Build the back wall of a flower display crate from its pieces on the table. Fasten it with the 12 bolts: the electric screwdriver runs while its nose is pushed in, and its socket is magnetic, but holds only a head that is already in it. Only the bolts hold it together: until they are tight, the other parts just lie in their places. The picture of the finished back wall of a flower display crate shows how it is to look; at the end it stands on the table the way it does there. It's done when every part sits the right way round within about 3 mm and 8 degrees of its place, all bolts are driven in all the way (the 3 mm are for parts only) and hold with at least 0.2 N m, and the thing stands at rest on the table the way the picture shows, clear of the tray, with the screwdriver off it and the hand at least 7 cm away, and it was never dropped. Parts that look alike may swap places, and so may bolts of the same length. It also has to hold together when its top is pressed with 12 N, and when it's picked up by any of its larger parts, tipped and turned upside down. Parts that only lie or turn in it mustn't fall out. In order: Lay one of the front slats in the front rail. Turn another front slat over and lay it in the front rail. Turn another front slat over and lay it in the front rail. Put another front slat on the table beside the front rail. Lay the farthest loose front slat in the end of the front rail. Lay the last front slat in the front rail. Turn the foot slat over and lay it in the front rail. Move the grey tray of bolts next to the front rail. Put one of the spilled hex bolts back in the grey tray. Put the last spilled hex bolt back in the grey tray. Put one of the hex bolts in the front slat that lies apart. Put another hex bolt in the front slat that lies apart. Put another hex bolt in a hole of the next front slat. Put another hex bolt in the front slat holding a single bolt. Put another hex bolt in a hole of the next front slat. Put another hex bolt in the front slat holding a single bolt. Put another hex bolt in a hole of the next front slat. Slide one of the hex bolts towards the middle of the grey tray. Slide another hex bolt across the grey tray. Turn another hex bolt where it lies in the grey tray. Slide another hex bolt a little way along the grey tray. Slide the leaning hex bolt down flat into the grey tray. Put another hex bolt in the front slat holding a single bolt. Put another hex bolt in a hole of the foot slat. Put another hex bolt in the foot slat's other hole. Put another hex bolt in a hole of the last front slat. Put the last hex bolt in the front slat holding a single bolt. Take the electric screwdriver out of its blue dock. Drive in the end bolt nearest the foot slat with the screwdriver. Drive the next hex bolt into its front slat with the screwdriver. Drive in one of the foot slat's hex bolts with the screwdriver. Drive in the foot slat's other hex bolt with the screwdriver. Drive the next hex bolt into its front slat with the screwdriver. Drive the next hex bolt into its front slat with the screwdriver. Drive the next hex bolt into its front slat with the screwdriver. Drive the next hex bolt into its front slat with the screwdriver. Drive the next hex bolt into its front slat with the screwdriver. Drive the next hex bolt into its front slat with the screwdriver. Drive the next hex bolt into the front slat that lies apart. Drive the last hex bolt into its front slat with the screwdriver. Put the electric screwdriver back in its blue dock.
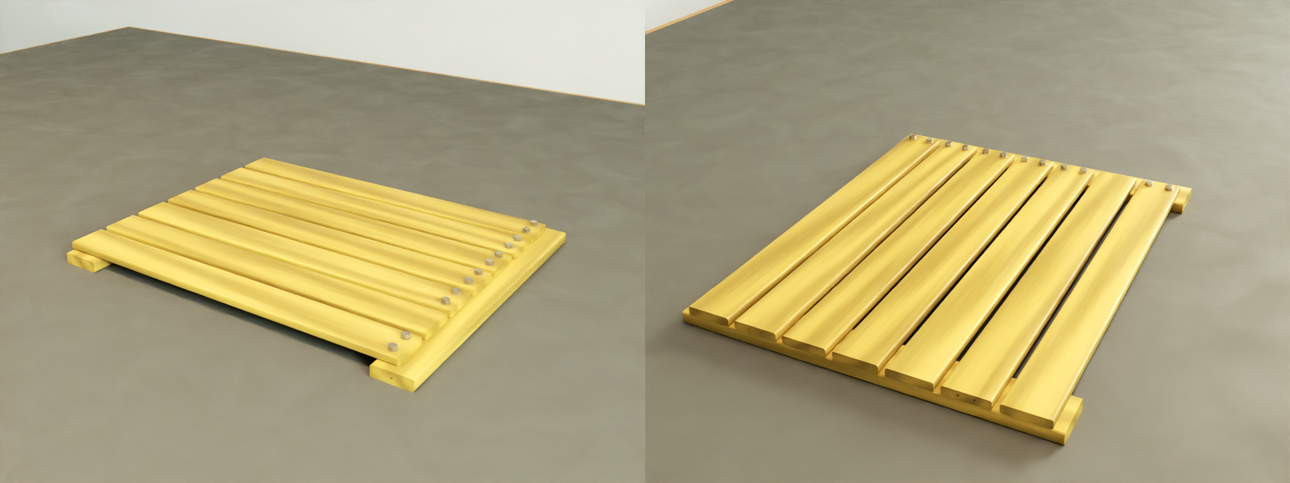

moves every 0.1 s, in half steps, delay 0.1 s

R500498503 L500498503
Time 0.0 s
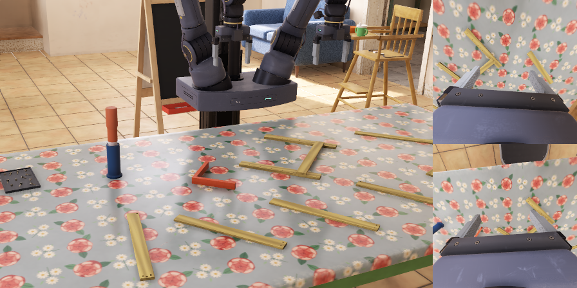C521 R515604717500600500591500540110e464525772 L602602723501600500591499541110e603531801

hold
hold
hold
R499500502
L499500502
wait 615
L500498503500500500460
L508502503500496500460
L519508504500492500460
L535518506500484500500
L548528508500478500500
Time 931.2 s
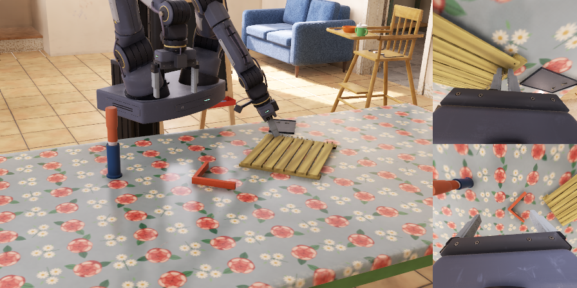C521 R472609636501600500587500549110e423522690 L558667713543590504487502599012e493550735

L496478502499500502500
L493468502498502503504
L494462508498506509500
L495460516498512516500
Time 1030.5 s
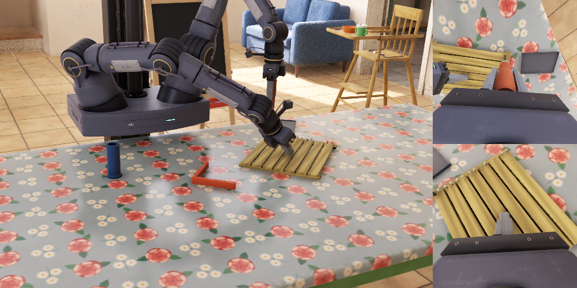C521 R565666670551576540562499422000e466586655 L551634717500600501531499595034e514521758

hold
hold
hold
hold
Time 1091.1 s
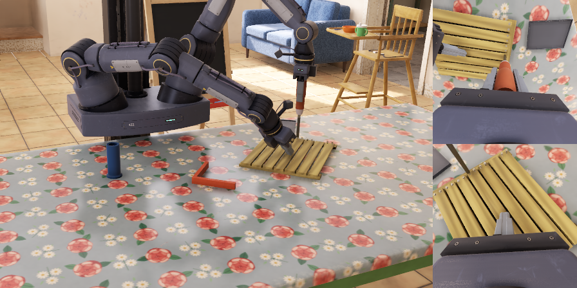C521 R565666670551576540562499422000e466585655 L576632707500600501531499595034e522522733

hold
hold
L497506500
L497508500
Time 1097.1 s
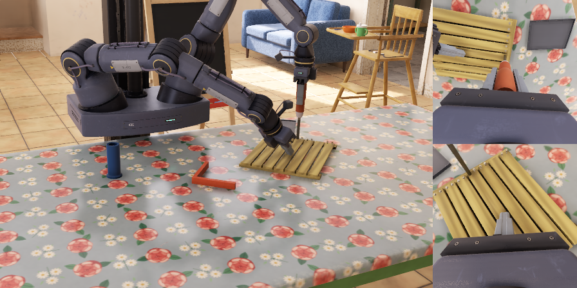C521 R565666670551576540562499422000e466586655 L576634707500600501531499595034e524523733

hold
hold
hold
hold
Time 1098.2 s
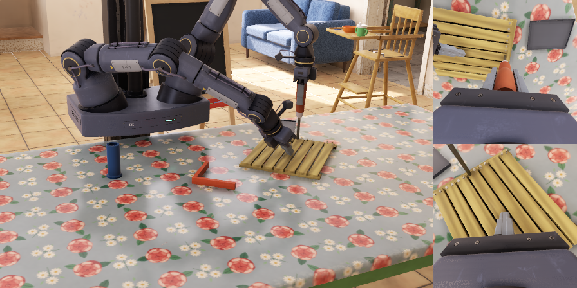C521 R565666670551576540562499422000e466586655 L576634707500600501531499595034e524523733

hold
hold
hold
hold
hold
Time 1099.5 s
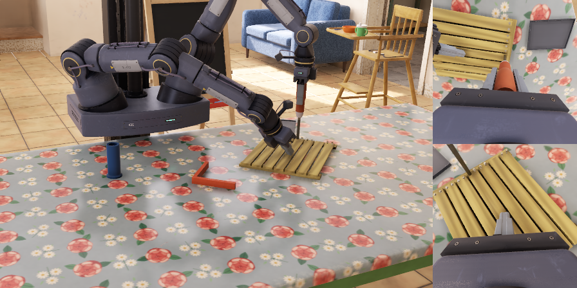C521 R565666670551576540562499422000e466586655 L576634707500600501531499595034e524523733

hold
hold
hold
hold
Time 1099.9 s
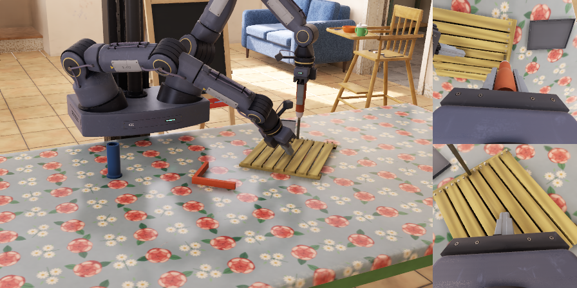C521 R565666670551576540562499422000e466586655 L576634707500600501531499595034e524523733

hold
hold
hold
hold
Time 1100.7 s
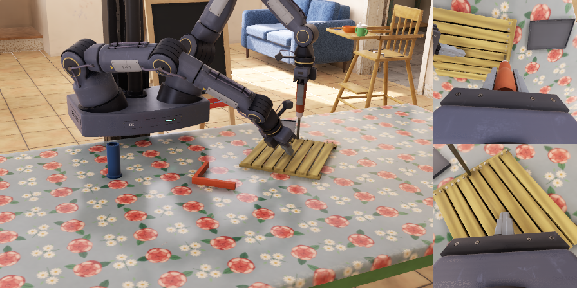C521 R565666670551576540562499422000e466586655 L576634707500600501531499595034e524523733

hold
hold
hold
hold
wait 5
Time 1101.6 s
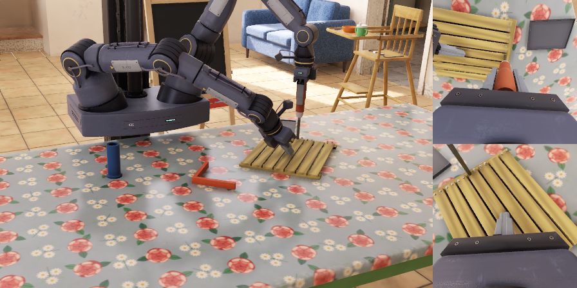C521 R565666670551576540562499422000e466586655 L576634707500600501531499595034e524523733

hold
hold
hold
hold
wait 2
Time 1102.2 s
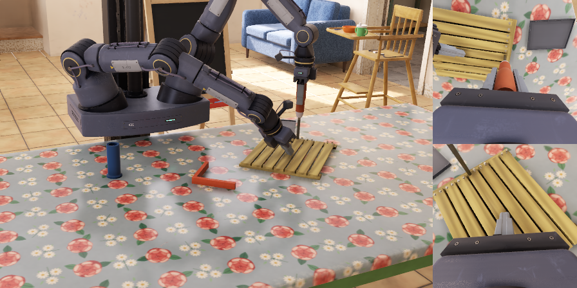C521 R565666670551576540562499422000e466586655 L576634707500600501531499595034e524523733

hold
L494508501
L496502499
L497494498
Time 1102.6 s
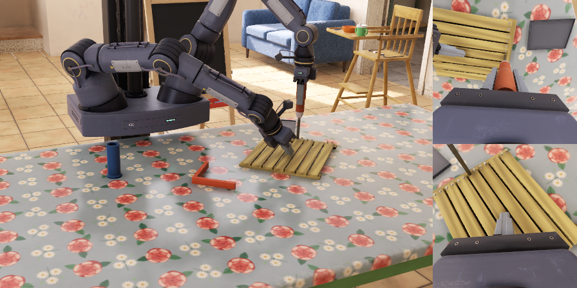C521 R565666670551576540562499422000e466586655 L576634707500600501531499595034e524523733

L500480497
L502474497
L513476492
L518486493
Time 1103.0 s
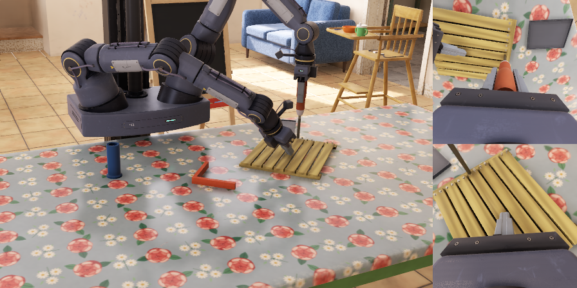C521 R565666670551576540562500422000e466585655 L576631706500600501531499595034e523522734

L515496496
L506500499
hold
hold
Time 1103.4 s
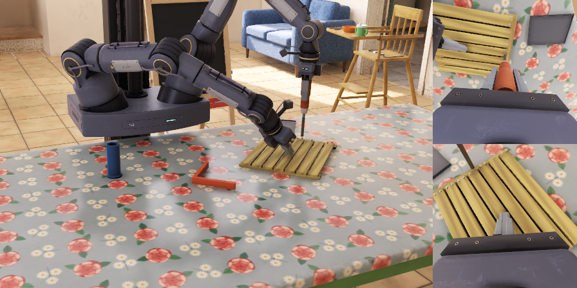C521 R565666670551576540562500422000e466585655 L580630705500600501531499595034e524523733

L499498502
hold
hold
hold
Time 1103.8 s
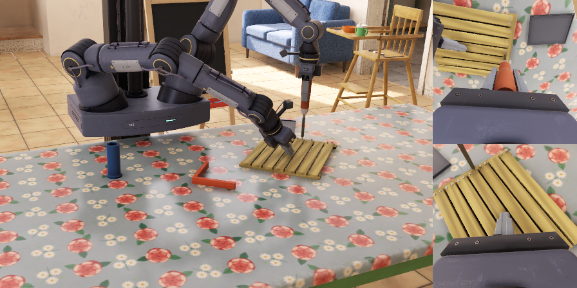C521 R565666670551576540562500422000e466585655 L580631705500600501531499595034e524523733

hold
L497502500
L497508500
L497510500
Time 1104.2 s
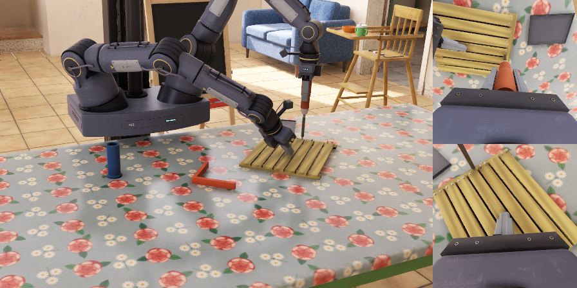C521 R565666670551576540562500422000e466585655 L580631705500600501531499595034e525523732

L497510500
L499512502
hold
hold
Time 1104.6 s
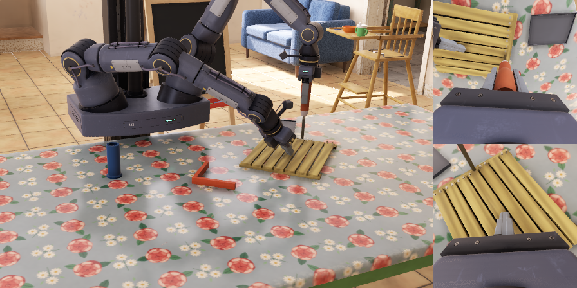C521 R565666670551576540562499422000e466585655 L580633705500600501531499595034e526524731

L497508500
hold
hold
L497508500
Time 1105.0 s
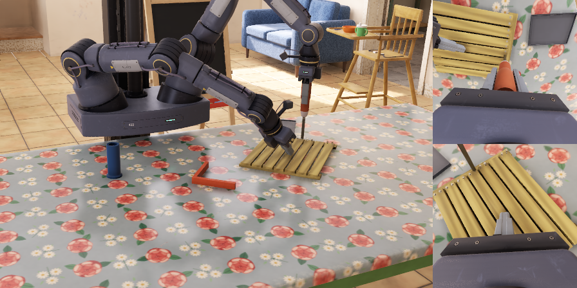C521 R565666670551576540562499422000e466586655 L580633705500600501531499595034e526524731

hold
L497508500
hold
L497510500
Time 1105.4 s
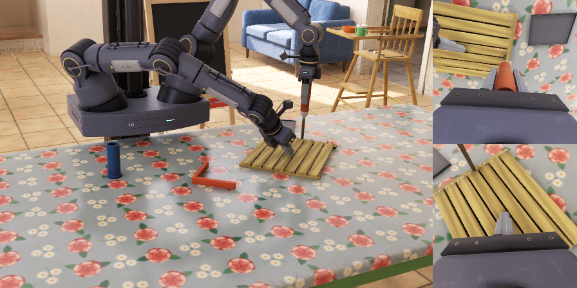C521 R565666670551576540562499422000e466586655 L580633705500600501531499595034e526524731

hold
hold
hold
hold
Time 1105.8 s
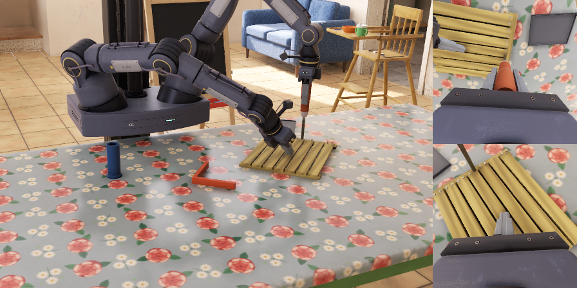C521 R565666670551576540562499422000e466586655 L580633705500600501531499595034e526524731

hold
hold
hold
hold
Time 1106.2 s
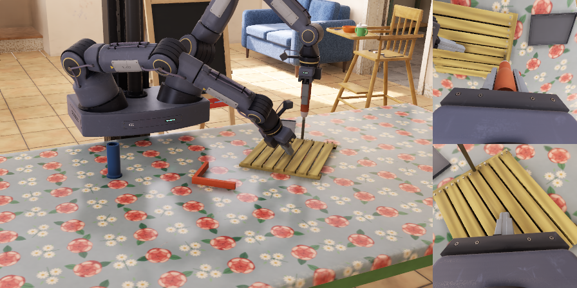C521 R565666670551576540562499422000e466586655 L580633705500600501531499595034e526524731

hold
hold
L497508500
hold
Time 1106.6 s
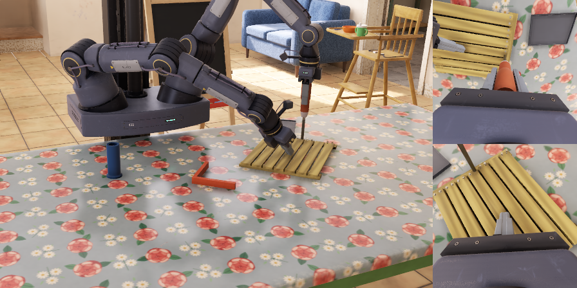C521 R565666670551576540562499422000e466586655 L580634705500600501531499595034e526524731

L497510500
hold
hold
hold
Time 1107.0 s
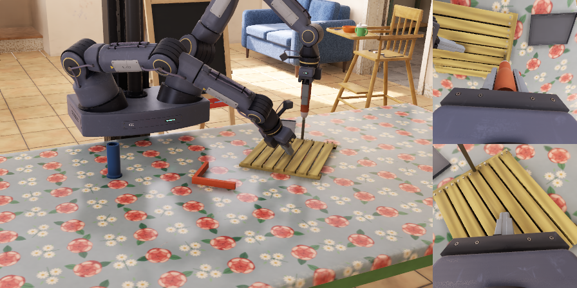C521 R565666670551576540562499422000e466586655 L580634705500600501531499595034e526524731

hold
hold
hold
hold
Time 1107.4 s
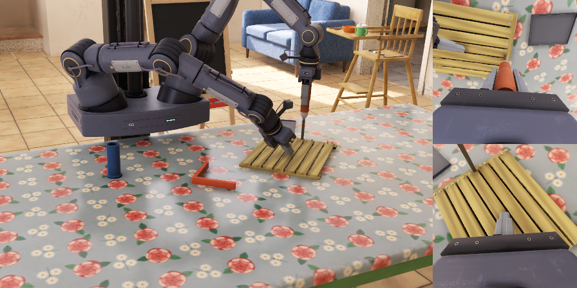C521 R565666670551576540562499422000e466586655 L580634705500600501531499595034e526524731

hold
hold
hold
L497510500
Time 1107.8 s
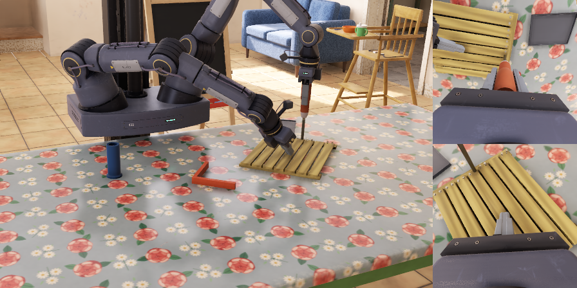C521 R565666670551576540562499422000e466586655 L580634705500600501531499595034e526525731

hold
hold
L496508502
hold
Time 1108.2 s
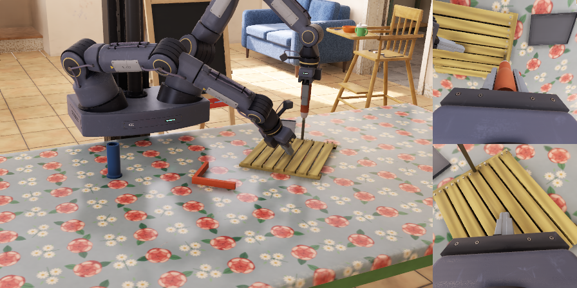C521 R565666670551576540562499422000e466586655 L580634705500600501531499595034e526525731

L497508500
L497508500
L497510500
hold
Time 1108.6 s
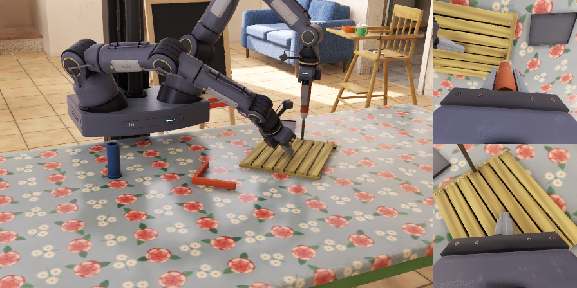C521 R565666670551576540562499422000e466586655 L580634705500600501531499595034e526525731

hold
L497508500
hold
hold
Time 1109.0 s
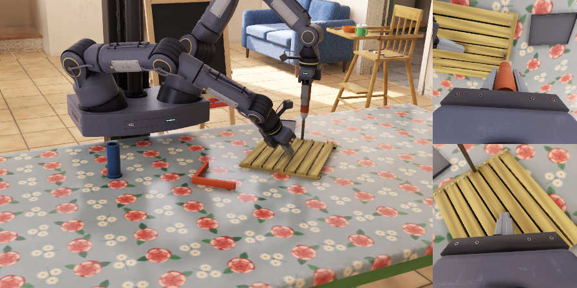C521 R565666670551576540562499422000e466586655 L580634705500600501531499595034e526525731

hold
hold
hold
hold
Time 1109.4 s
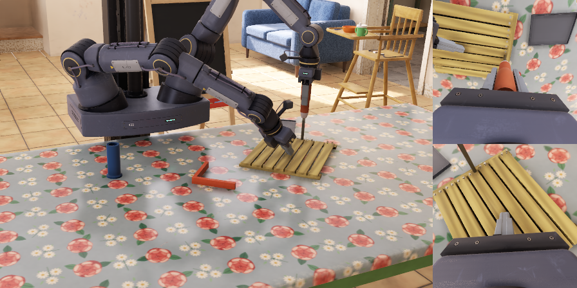C521 R565666670551576540562499422000e466586655 L580634705500600501531499595034e526525731

hold
hold
hold
hold
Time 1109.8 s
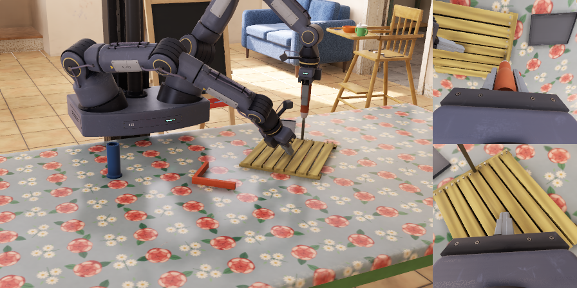C521 R565666670551576540562499422000e466586655 L580634705500600501531499595034e526525731

hold
hold
hold
hold
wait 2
